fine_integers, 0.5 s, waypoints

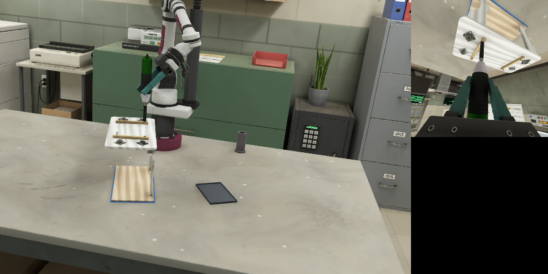R 341 13 314, 46 -54 -70, 76 65 0, 36. Camera 1778 473 669, -94 -15 -32, -19 98 9
34072,1336,31424,10043,21678,-4229,3565

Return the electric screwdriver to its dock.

34650,3828,33789,10238,21753,-4127,0
